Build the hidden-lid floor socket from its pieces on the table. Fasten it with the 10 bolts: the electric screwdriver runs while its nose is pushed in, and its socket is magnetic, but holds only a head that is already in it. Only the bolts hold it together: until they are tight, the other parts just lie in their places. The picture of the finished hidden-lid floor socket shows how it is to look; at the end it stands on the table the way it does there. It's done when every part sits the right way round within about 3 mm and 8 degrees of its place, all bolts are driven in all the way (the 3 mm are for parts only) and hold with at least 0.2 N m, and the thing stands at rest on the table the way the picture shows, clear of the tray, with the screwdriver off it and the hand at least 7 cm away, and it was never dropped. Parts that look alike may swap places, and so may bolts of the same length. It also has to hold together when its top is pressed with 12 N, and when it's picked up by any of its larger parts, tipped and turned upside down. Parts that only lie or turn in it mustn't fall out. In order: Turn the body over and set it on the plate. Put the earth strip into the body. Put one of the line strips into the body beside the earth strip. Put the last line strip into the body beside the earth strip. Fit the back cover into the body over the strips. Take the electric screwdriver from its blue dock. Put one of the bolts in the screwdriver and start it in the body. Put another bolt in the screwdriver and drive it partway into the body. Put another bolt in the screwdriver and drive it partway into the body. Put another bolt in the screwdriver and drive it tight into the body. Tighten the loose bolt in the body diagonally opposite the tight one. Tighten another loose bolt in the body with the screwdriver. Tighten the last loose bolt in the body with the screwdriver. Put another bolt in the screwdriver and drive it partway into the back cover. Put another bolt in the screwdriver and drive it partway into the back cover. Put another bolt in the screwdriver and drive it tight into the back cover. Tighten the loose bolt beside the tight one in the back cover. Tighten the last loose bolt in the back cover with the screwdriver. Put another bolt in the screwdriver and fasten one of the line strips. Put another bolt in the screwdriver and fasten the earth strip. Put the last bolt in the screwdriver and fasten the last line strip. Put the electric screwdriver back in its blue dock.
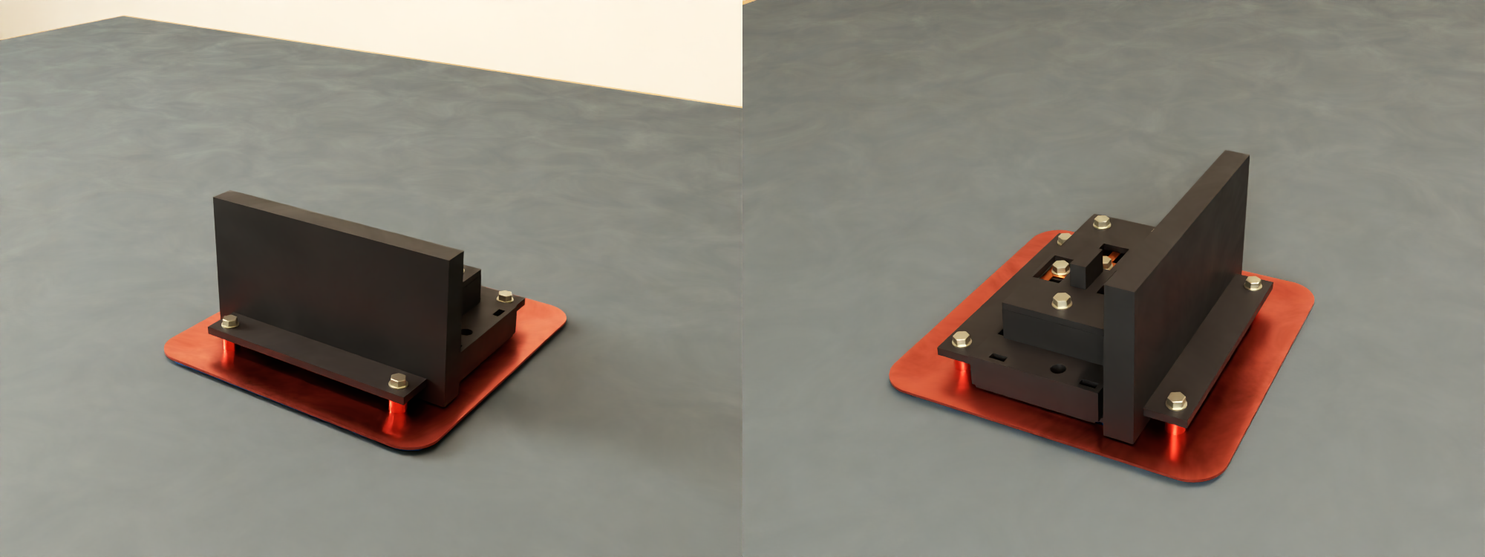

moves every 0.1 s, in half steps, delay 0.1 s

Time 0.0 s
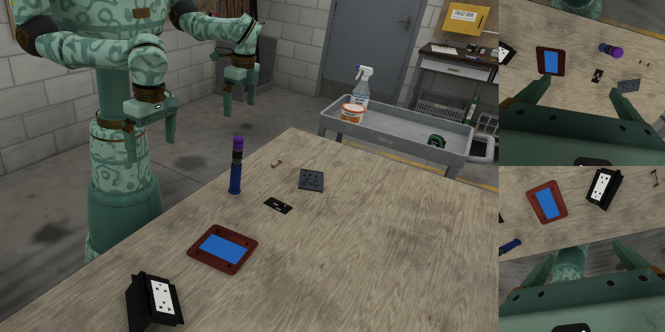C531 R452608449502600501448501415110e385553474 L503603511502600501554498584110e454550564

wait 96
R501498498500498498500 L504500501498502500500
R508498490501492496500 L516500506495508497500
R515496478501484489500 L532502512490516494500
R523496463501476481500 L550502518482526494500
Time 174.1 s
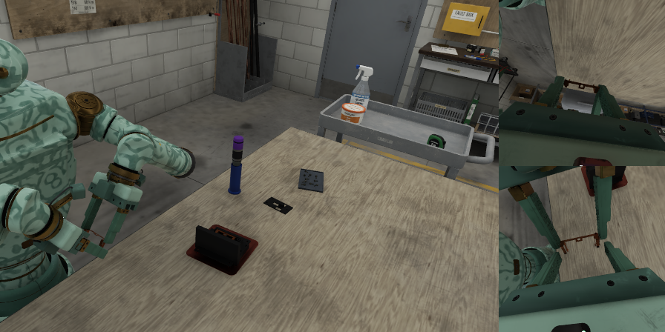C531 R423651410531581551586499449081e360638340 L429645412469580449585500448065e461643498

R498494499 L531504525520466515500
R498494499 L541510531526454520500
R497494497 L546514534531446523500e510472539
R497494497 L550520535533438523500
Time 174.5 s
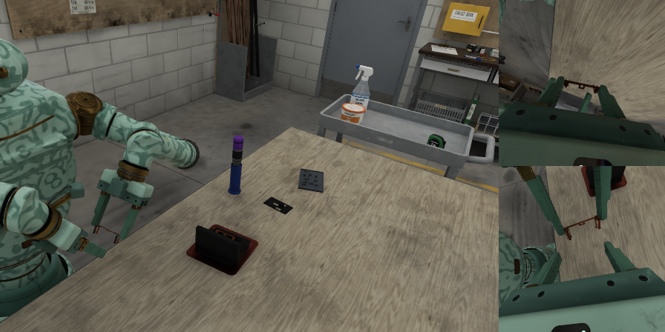C531 R423651410531581551586499449081e359638340 L436646418472583452594515470065e463638504

R497492497 L553520536533434523500
R497492497 L553520538532434521500
R497492497 L553520538532436519500
R495492495 L555520537529434517500e502476531
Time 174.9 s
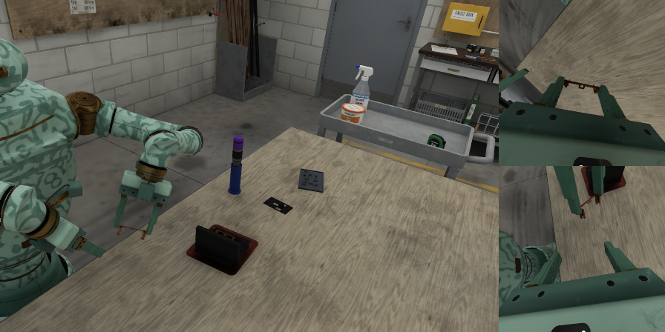C531 R423649409531581551586499449081e359637339 L447651427477589461592533522065e465631513

R495490495 L553518538529432517500
R495490497 L551518538527430516500
R497490495 L551516538526430512500
R497490495 L551516538525430510500
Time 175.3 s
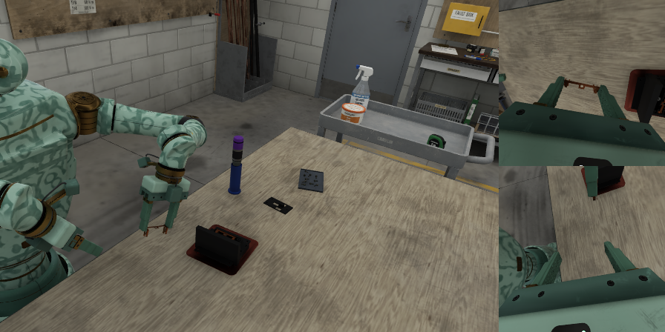C531 R422647408531581551586499449081e358635339 L458656436483594471563534570065e465625520

R495490495 L551516538525430510500
R495490495 L554516540523428509500
R495490495 L556516539522428507500
R495490495 L555518537522428505500
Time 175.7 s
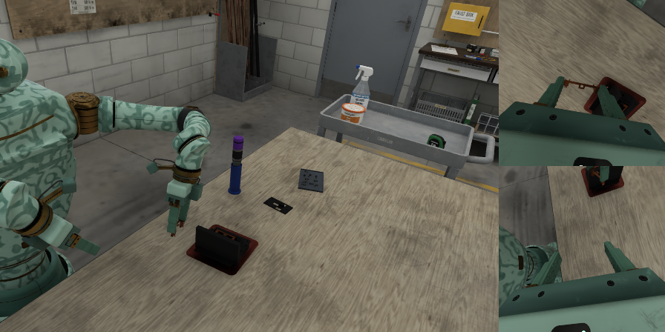C531 R421645407531581551586499449081e357634338 L469660445488597481515521597065e465620524

R495492497 L553518536519428501500
R497492497 L553518538518426499500e498494509
R497492497 L552518540518426499500
R497492497 L549520539516426498500
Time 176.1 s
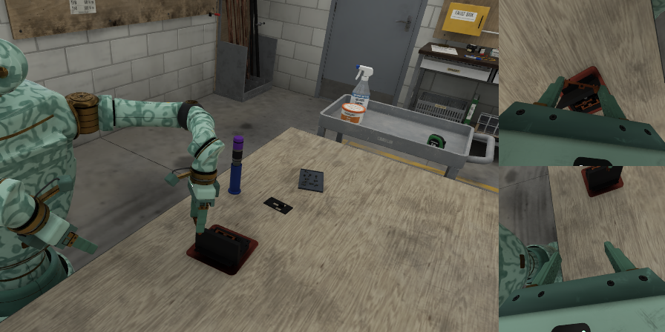C531 R420644406531581551586499449081e357632337 L480663453494599490461507592065e464617527

R497494497 L548520535514430497500
R497494497 L546522534513436495500
R497494497 L536528526511450495500
L525536516507466496500
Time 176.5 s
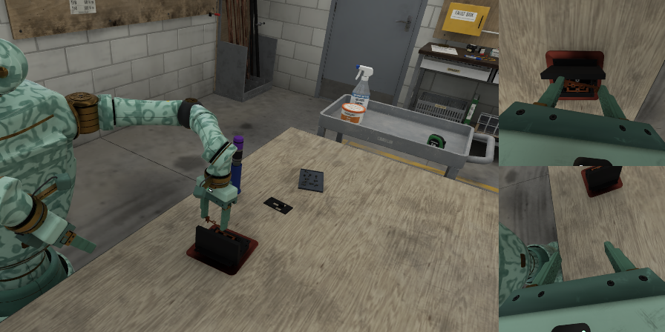C531 R420642405531581551586499449081e356631337 L490668461498600499420499560065e464616527

R498496499 L515540509503482497500
L505540503
L500528500
R498498500 L498514500
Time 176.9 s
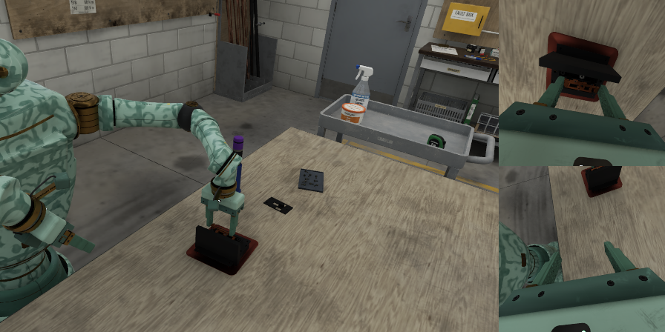C531 R420642404531581551586499449081e356631336 L493677463499600503411498545065e464618527

L498506500
L498504500
L498504500
R500498500
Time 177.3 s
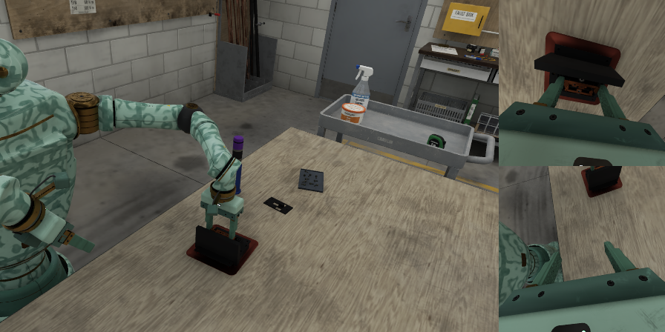C531 R420642404531581551586499449081e356631336 L493679463500600502411499546065e464620527

L500500500
hold
hold
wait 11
L498502500
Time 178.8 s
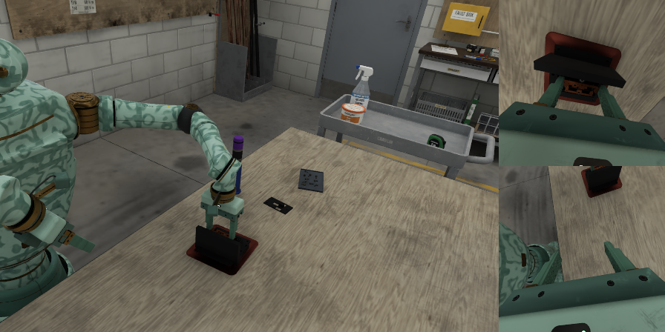C531 R420642404531581551586499449081e356631336 L493680463500600502411499546065e464620527

L498506500
L498508500
L498508500498500499500
L498510500
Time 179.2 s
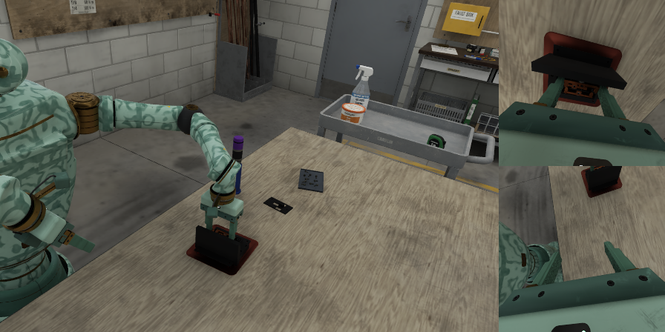C531 R420642404531581551586499449081e356631336 L493681463500600502411499546065e464620527

L498510500
L498508500
L498508500
L500508500
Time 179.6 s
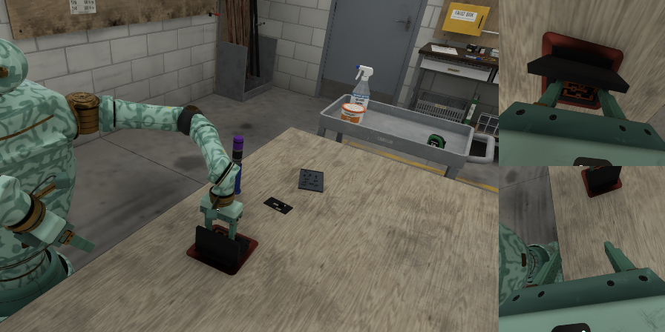C531 R420642404531581551586499449081e356631336 L493683463500600501411499546065e464622527

L500508500
L500506500
L500506500
L498504500
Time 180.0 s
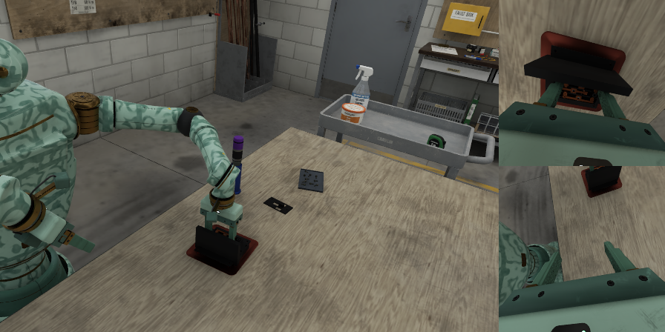C531 R420642404531581551586499449081e356631336 L493685463500600501411500546065e464622527

hold
hold
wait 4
L500500502500500500514
L500500502500500500507
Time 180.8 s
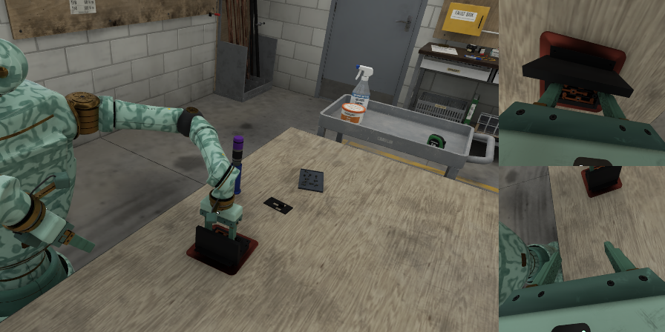C531 R420642404531581551586499449081e356631336 L493686463500600501411500546065e464623527

hold
hold
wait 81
L498496500
L498492500
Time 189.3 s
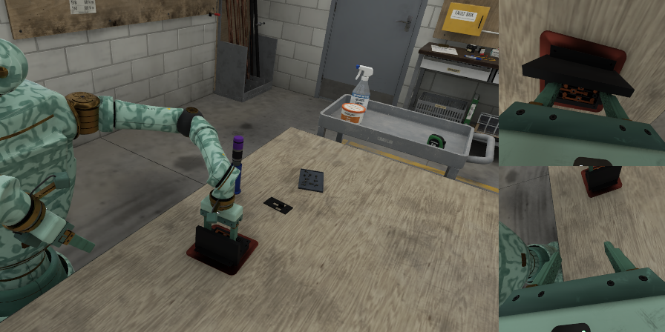C531 R420642404531581551586499449081e356631336 L493686463500600501411499546072e464623527

L498486500
L501476506
L506470515
L513466526
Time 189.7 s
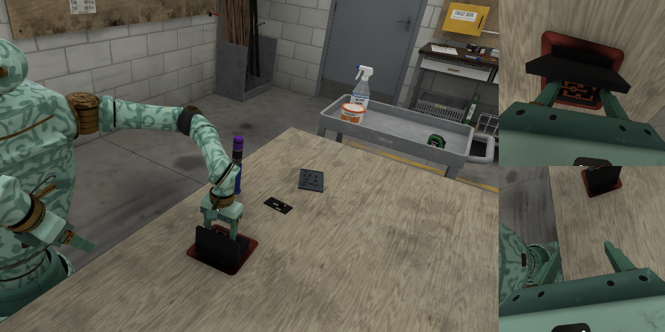C531 R420642404531581551586499449081e356631336 L493683463500600501411499546072e464622528

L519464534
L520468538
L518474537
L510484524
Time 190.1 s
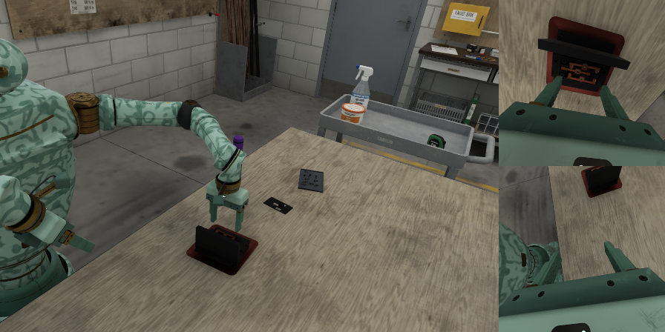C531 R420642404531581551586499449081e356631336 L497676470500600501411500546072e463618532

L505490513
L503494505
L503496505
L501496504
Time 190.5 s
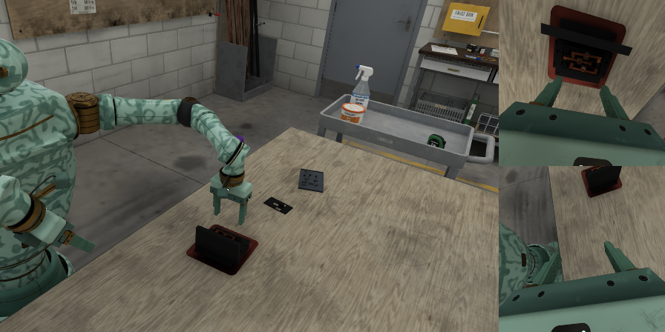C531 R420642404531581551586499449081e356631336 L499674473500600501411499546072e462617534

hold
L499498502
hold
hold
hold
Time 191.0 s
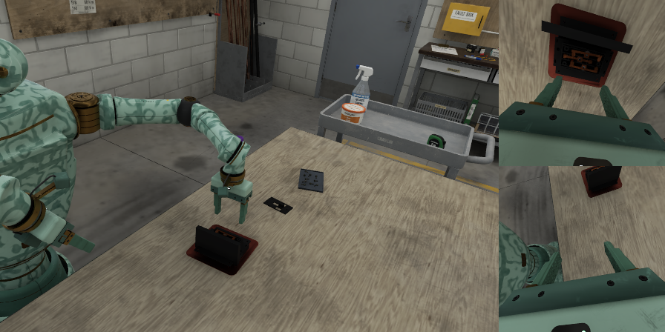C531 R420642404531581551586499449081e356631336 L499673474500600501411499546072e462617535

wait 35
L500498500500500500460
L498498499500508500460
L498500499500520500460
L495500497498538500482
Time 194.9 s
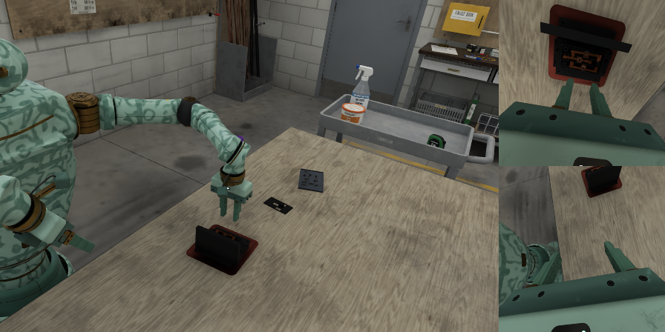C531 R420642404531581551586499449081e356631336 L499673474500600501413499549031e462617534

L493498496496554501500
L488498495496566501500
L488498495496574501500
L490498494496576501500
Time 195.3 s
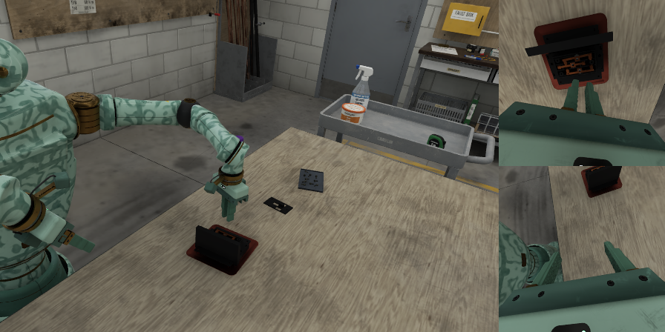C531 R420642404531581551586499449081e356631336 L498673473499600499442500581014e462619535

L488498495496576501500
L488498495496578499500
L490498494494576500500
L490498494493576498500
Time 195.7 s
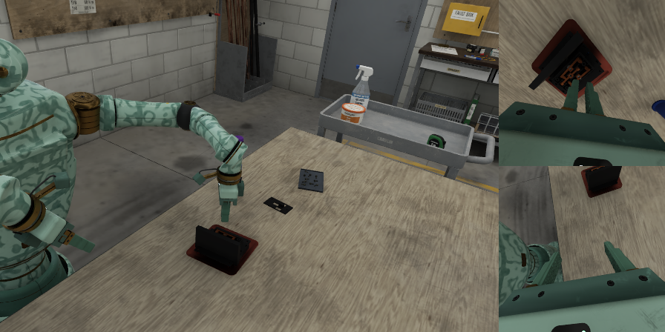C531 R420642404531581551586499449081e356631336 L497673472498600497496503600014e461621535

L490498494493576498500
L491498496493578498500
L491500496493576498500
L490498494493576496500
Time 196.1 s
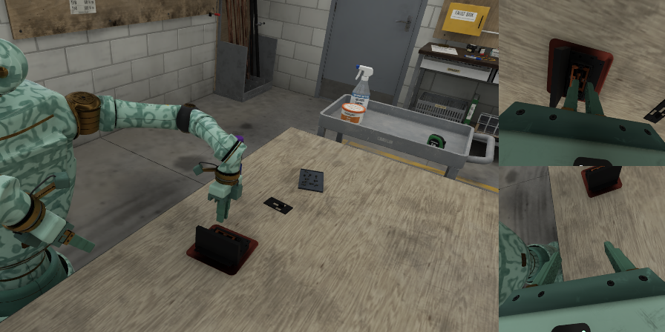C531 R420642404531581551586499449081e356631336 L496673471497600493552508585014e461623536

L488498495493576496500
L488498495492578494500
L488498495492576494500
L488498495492576494500
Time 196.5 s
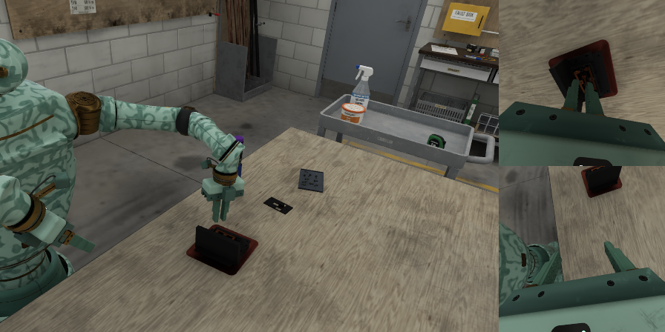C531 R420642404531581551586499449081e356631336 L495673469496599490587509549014e460626536

L490498494490576494500
L490500494490576494500
L490502494490572494500
L490510494492560494500
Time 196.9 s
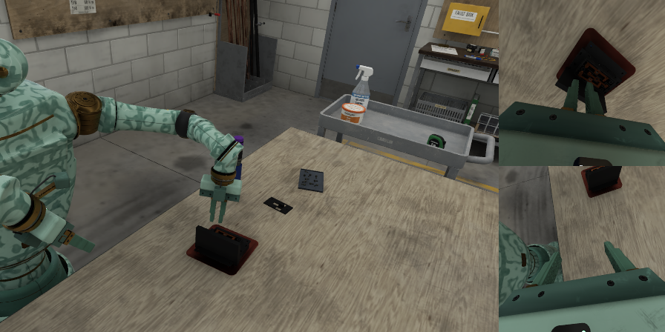C531 R420642404531581551586499449081e356631336 L493673466493599486599505487014e460629536

L493518496495544495500
L495528495497526497500
L495534495498512499500
L495526497
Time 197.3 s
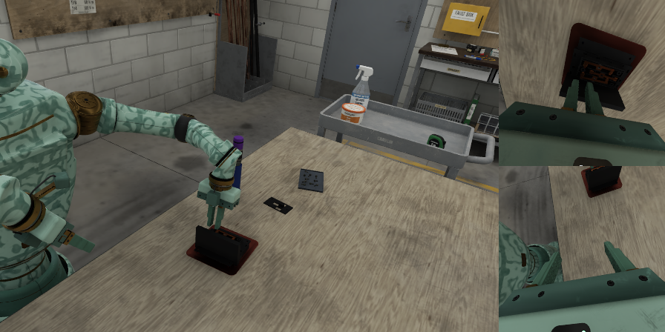C531 R420642404531581551586499449081e356631336 L491678464491599485591502459014e459632535

L498514499
L498506499
L498504499
L498504500
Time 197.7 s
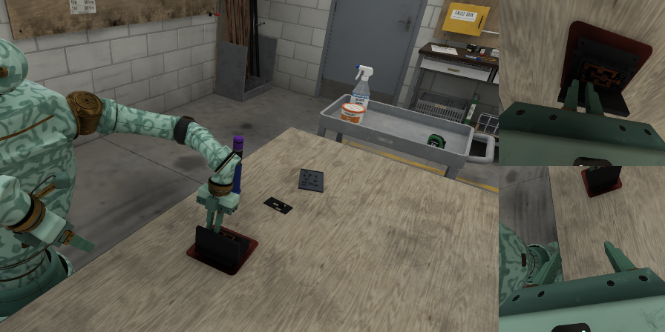C531 R420642404531581551586499449081e356631336 L491681464491598485591502459014e458635535

L498502500
hold
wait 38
L498502500
L498506500
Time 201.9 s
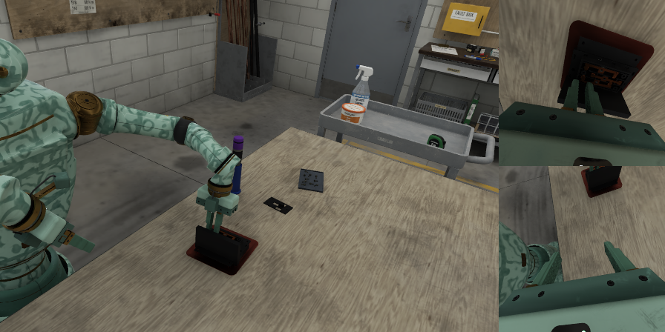C531 R420642404531581551586499449081e356631336 L490681464491598485591502459014e458635535

L498508500498500500500
L500510500496500501500
L500510500
L498508500
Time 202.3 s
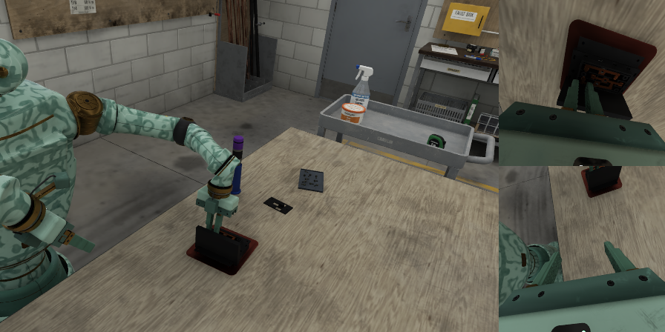C531 R420642404531581551586499449081e356631336 L490683464491598483591501459014e458636536

L498506500
L498504500
hold
L500500498
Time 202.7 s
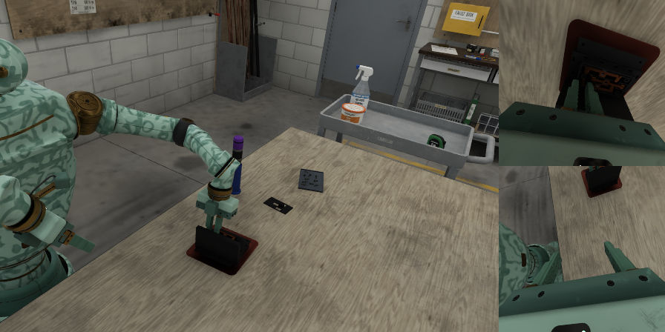C531 R420642404531581551586499449081e356631336 L490685464491598483591501459014e458637536

hold
hold
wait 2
L498498500500502502497
L498498500500502502496
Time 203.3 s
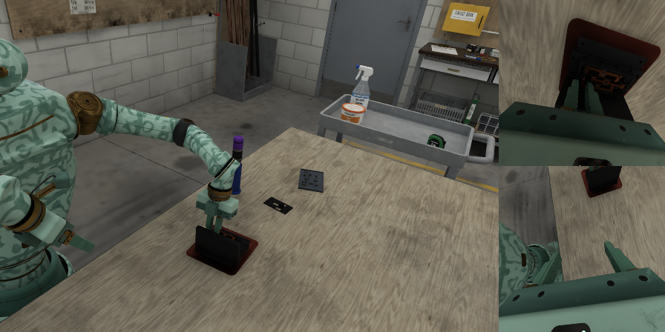C531 R420642404531581551586499449081e356631336 L490685464491598483591501459014e458637536

L500500502500500500508
L500500502500498498497
L498498500500500500497
L498498500500500500497
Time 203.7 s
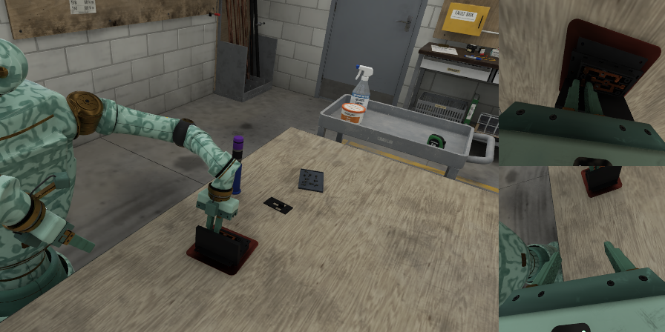C531 R420642404531581551586499449081e356631336 L490685464491598483591502458003e458637536

L500500500500500500497
hold
hold
hold
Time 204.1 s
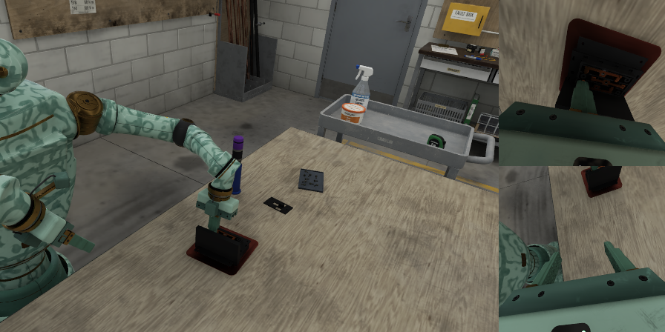C531 R420641404531581551586499449081e356631336 L490685464490598483591502458000e458637535

hold
hold
hold
hold
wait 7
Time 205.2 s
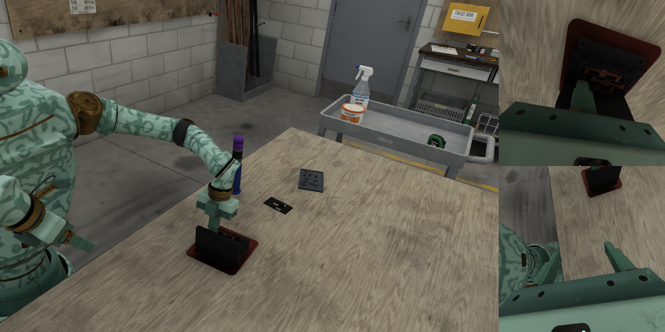C531 R420642404531581551586499449081e356631336 L490685464490598483591502458000e458637535

hold
hold
hold
hold
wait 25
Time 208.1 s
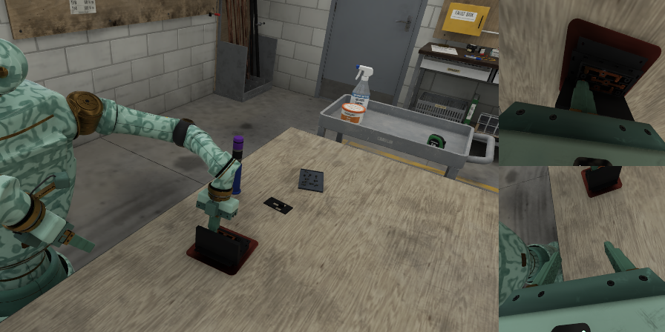C531 R420642404531581551586499449081e356631336 L490685464490598483591502458000e458637535

hold
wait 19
L500498500
hold
hold
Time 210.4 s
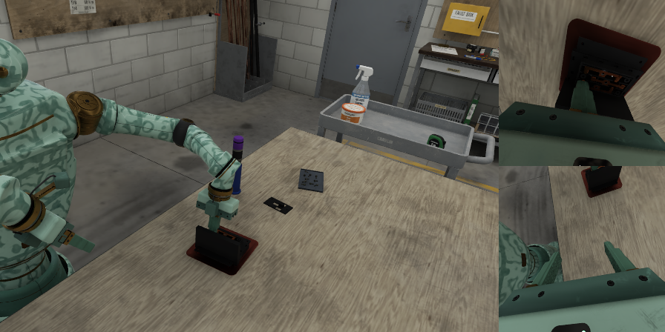C531 R420642404531581551586499449081e356631336 L490685464490598483591502458000e458637535

L498496500
L498494500
L500492500
L505492497503502497500
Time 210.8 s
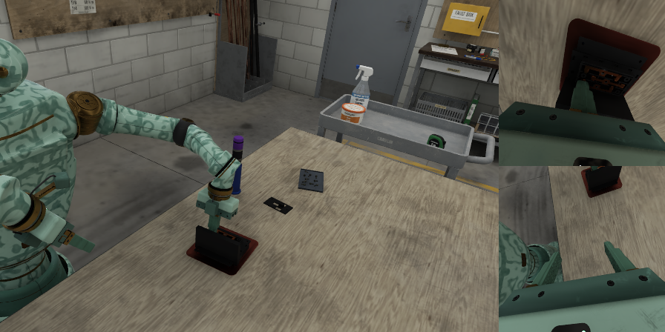C531 R420642404531581551586499449081e356631336 L490684464490598483591502458000e458636536

L513492495509504494500
L519494493514504490500
L522494490517504487540
L520496491514504490540
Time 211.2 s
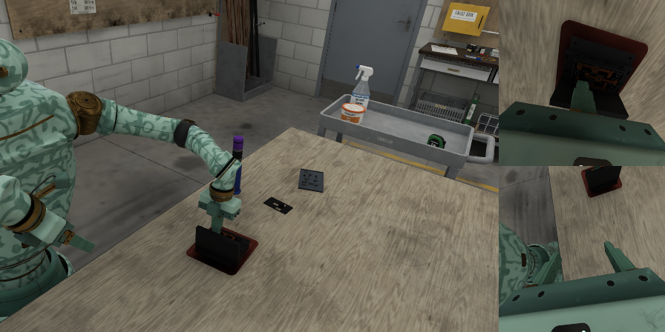C531 R420642404531581551586499449081e356631336 L493683463494599489590501456000e460635532

L513496495509502494540
L506498500505500495540
L504500501503502497536
L502500500
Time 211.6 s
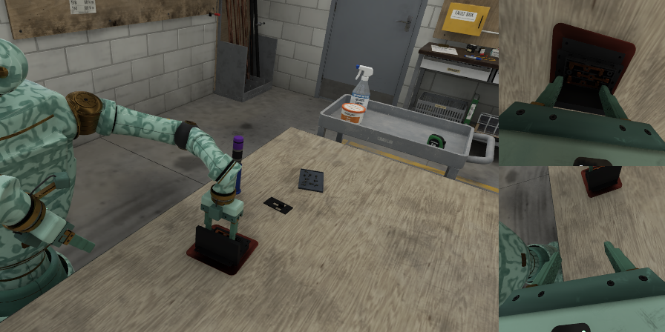C531 R420641404531581551586499449081e356631336 L496683461500600497589499455076e461635527

L502498500502500500500
L500498500501500498500
hold
hold
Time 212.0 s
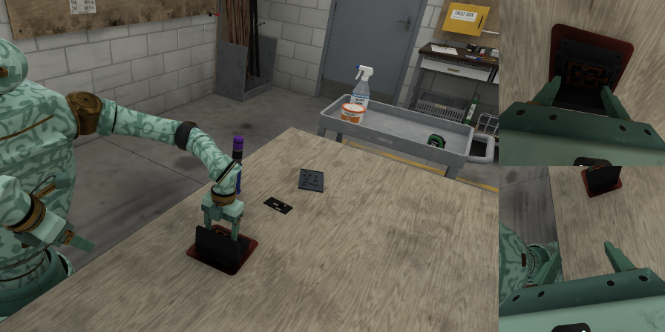C531 R420642404531581551586499449081e356631336 L497683461500600499589499454076e462635526

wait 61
R500498500 L500494500
R500494500 L500486500
R500488502 L498474500
R499484502 L498458500
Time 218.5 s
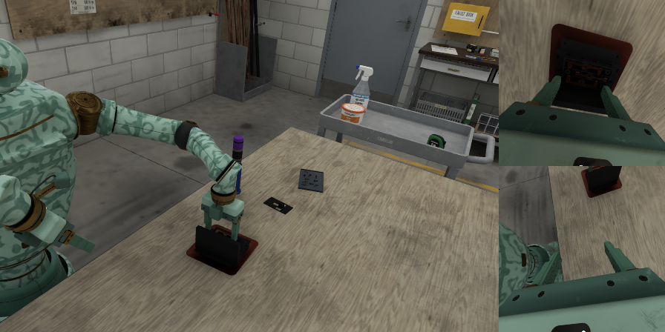C531 R420641404531581551586499449081e356630336 L497681461501600499589499454076e462634526

R498478500 L498442500
R498472500 L500426500
R498466500 L498414500
R498462500 L498406500
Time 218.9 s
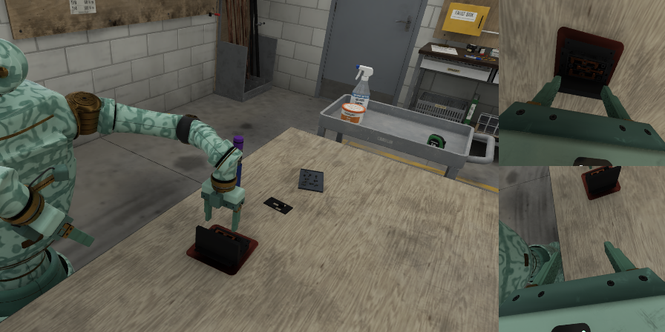C531 R420637404531581550586499449081e357627336 L497669461501600498589498454076e463628526

R498458500 L499400502
R500458500 L500396502
R500462500 L500396502
R498466500 L500400500e499422488
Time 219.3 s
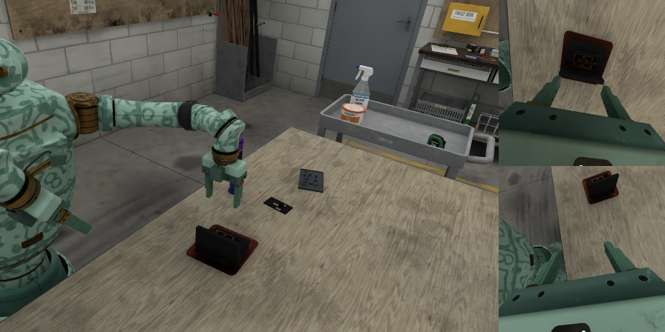C531 R420628404531581550586499449081e359620336 L497648461501600498589498454076e465615525

R499470502 L500406498e493416489
R499474502 L498412499e489418490
R498482500 L498428500
R500490498 L500450500e490456492
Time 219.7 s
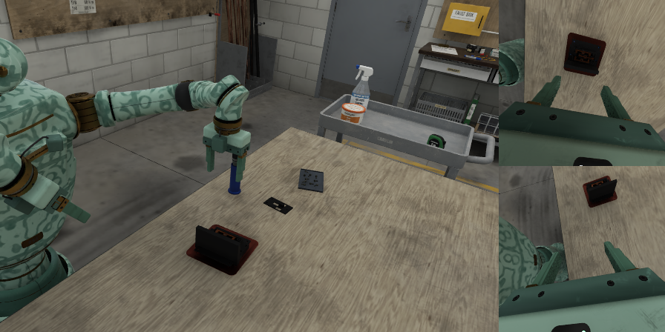C531 R420622404531581550586499449081e360615336 L497628461501600498589499454076e464597523

R500492500e502498501 L500468500
Le496486499
hold
hold
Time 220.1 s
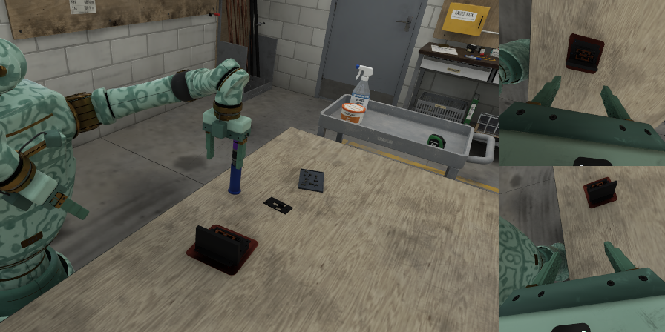C531 R420620404530581551586499449081e360615336 L496621461500600499589499454076e462591521

R496500501
hold
B500502500
B500506500
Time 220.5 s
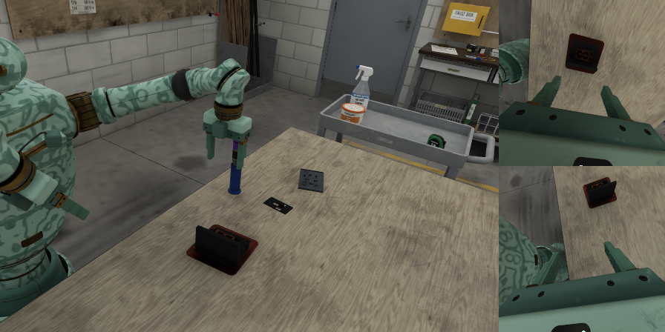C531 R420620404531581551586499449081e360614336 L497621461501600499589499454076e462591522

B500512500
B500517500
B500523500
B500528500
